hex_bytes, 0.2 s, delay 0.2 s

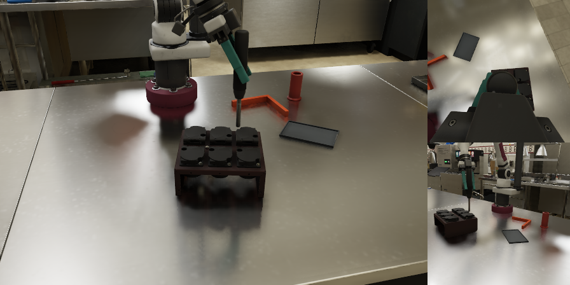R 70 302 808, 48 87 -11, -20 -2 -98, 30. Camera 531, 0 51 86, 100 -1 0

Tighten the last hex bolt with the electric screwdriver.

800800800800800800FE2
